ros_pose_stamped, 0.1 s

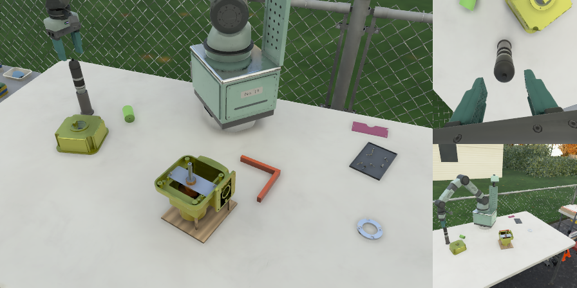R 471 -243 241, 0 0 -100, 87 50 0, 55. Camera 514 995 810, -32 -69 -65, -91 42 0
pose: {position: {x: 0.4709, y: -0.2425, z: 0.2408}, orientation: {x: 0.501, y: 0.866, z: 0.001, w: 0.001}}
gripper: {position: 0.0552}

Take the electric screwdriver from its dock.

pose: {position: {x: 0.4710, y: -0.2426, z: 0.2336}, orientation: {x: 0.501, y: 0.866, z: 0.001, w: 0.001}}
